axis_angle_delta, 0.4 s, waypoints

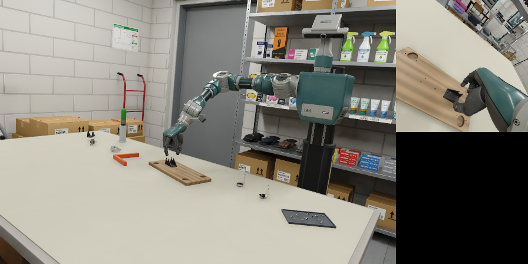R 468 -485 76, 0 0 -100, 97 -25 0, 27, tips 15 18 124, 15 76 125, 6 43 74, -10 40 66, -22 39 60. Base. Camera 1481 394 420, -79 -58 -18, -60 79 9

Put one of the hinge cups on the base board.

position: -0.4 6.4 0.8; rotation: 0.03 0.04 1.00 1.6; gripper: 2.0; thumb: 0.1 0.7 0.0; index: 0.1 -0.6 0.0; middle: 0.0 0.0 -0.1; ring: 0.0 0.0 -0.1; little: 0.0 0.0 -0.1
